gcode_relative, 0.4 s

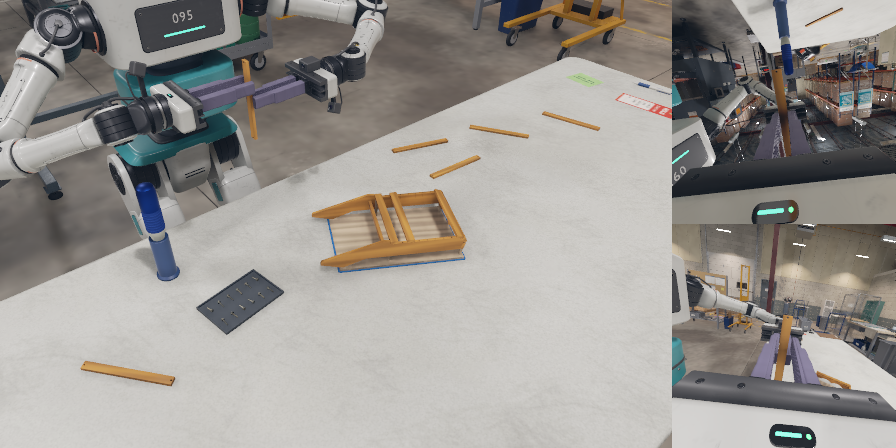R 410 -9 342, 1 100 0, 100 -1 0, 26. L 410 15 306, 0 -100 -2, 100 0 0, 16. Base. Camera 1312 -491 809, -61 48 -63, 62 78 0

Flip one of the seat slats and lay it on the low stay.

T1 G91 G1 X-0.7 Y-2.6 Z-0.5 A0.0 B0.0 C0.0 S28.6
T2 G91 G1 X0.0 Y0.0 Z0.0 A0.0 B0.0 C0.0 S13.3
